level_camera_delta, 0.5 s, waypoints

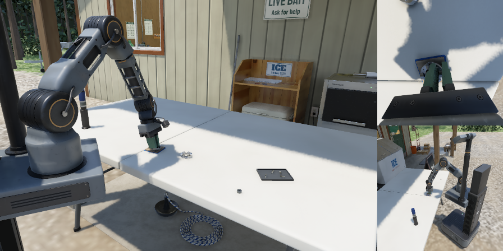R -151 442 1036, 19 98 -10, -46 0 -89, 11. Base. Camera 475, 0 32 95, 100 0 0

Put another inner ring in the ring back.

R504488498499500500517 B500500501
